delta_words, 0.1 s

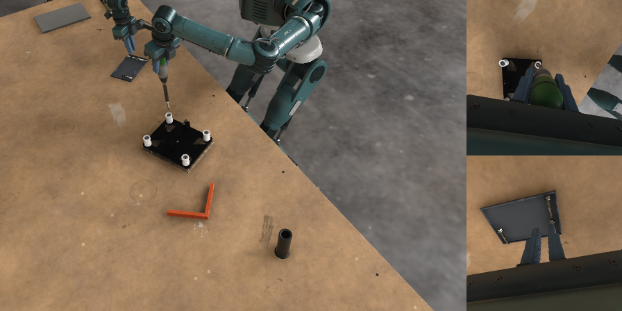R -420 1188 1502, 9 99 -9, 38 5 92, 13. L -238 976 1147, -20 97 17, 65 0 76, 33. Base. Camera 1256, 0 78 62, 100 0 0

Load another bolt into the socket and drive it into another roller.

R left 10 down 15 away 17 tipaway 4 ccw 2 tipleft 4 L left 1 down 7 near 7 tipaway 0 close 32 B500500500
